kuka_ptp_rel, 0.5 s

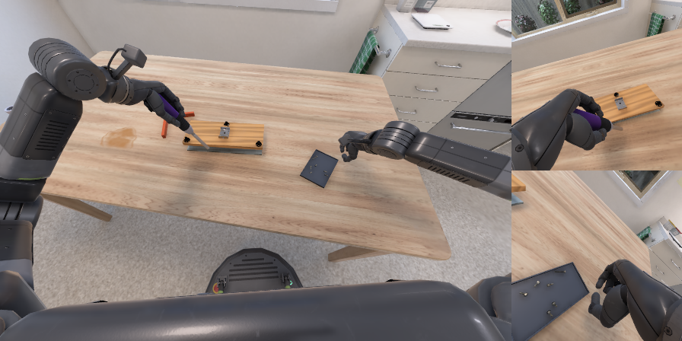R joints 71 75 -83 117 44 -57 62, 469 -345 57, 0 0 -100, 99 -11 0, 1, tips 18 35 107, 18 59 107, 6 43 74, -10 40 66, -22 39 59. L joints 60 49 -34 113 64 -85 53, 506 192 222, -5 -37 -93, -100 1 5, 22, tips 15 -27 124, 24 -62 125, 7 -66 124, -10 -42 59, -22 -41 51. Torso joints 242. Base. Head -3 53. Camera 108 -5 556, 53 -4 -85, -6 -100 0

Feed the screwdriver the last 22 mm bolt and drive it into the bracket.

R: PTP_REL {A1 0.02, A2 0.02, A3 -0.03, A4 -0.09, A5 0.26, A6 0.34, A7 -0.60}
R: GRIP(0.6)
L: GRIP(7.3)
